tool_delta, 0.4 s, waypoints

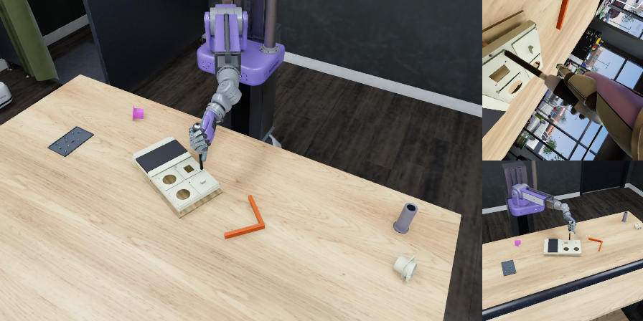R -175 839 905, -91 31 -27, 33 15 -93, 0, tips 65 96 79, 21 42 86, 5 34 80, -11 33 77, -28 38 72. Base. Camera 1021, 1 71 71, 100 -1 0

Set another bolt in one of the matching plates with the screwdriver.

R500496505498504503500t499500500i500498495m500500495r500500496l500500498 B500500500
